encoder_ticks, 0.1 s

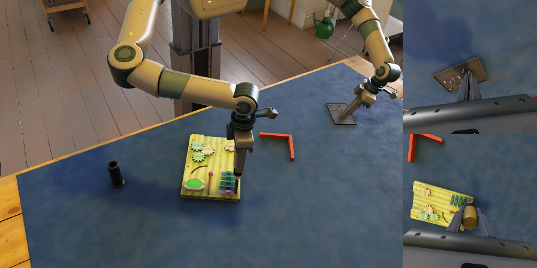R joints 69 38 -81 88 -107 85 -15, 653 -245 940, 1 0 -100, 90 -43 1, 34. L joints 46 51 -70 72 88 -77 -120, 525 407 778, -25 -26 -93, 71 -70 0, 2. Torso joints 847. Base. Camera 1206 -673 1736, -64 34 -69, 47 88 0
2829,2484,1129,3048,833,3012,1877,34,2567,2625,1252,2867,3048,1175,684,2,847,0,0,2048

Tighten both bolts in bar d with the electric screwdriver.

2824,2483,1128,3045,832,3007,1875,0,2568,2624,1252,2866,3048,1175,683,0,847,0,0,2048
